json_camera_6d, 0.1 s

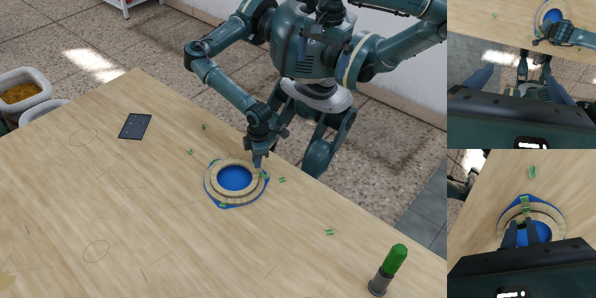R 112 42 1249, 3 69 72, 18 71 -68, 19. L 254 -220 962, 3 70 72, -71 -49 50, 110. Base. Camera 1759, -3 -70 -72
{"right": {"position": [0.112, 0.042, 1.249], "rotation": [0.983, -0.154, 0.104, 0.183, 0.706, -0.684], "gripper": 0.019}, "left": {"position": [0.254, -0.220, 0.962], "rotation": [-0.700, 0.526, -0.483, -0.713, -0.486, 0.505], "gripper": 0.110}, "base": [0.000, 0.000, 0.000]}

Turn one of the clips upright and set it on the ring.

{"right": {"position": [0.105, 0.058, 1.245], "rotation": [0.988, -0.129, 0.081, 0.148, 0.703, -0.696], "gripper": 0.000}, "left": {"position": [0.254, -0.220, 0.963], "rotation": [-0.700, 0.526, -0.483, -0.713, -0.487, 0.504], "gripper": 0.110}, "base": [0.000, 0.000, 0.000]}
